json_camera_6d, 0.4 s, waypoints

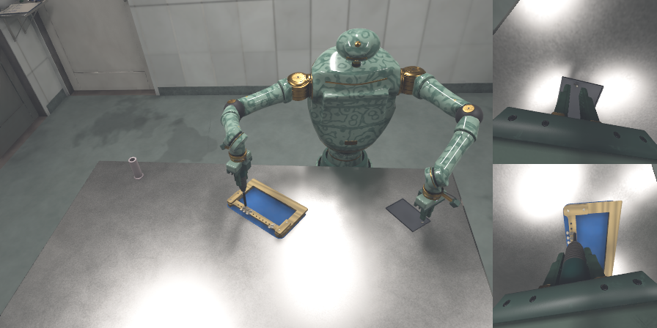R -18 64 1582, 10 74 67, 54 -60 59, 35. L 695 200 1523, 11 74 66, -86 40 -30, 18. Base. Camera 1282, -11 -74 -66
{"right": {"position": [-0.018, 0.064, 1.582], "rotation": [-0.833, -0.304, 0.463, 0.544, -0.601, 0.585], "gripper": 0.035}, "left": {"position": [0.695, 0.200, 1.523], "rotation": [0.490, 0.537, -0.687, -0.864, 0.403, -0.302], "gripper": 0.018}, "base": [0.000, 0.000, 0.000]}

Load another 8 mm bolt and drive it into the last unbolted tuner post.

{"right": {"position": [-0.021, 0.064, 1.581], "rotation": [-0.833, -0.301, 0.465, 0.544, -0.601, 0.585], "gripper": 0.025}, "left": {"position": [0.695, 0.200, 1.523], "rotation": [0.490, 0.537, -0.687, -0.864, 0.403, -0.302], "gripper": 0.018}, "base": [0.000, 0.000, 0.000]}
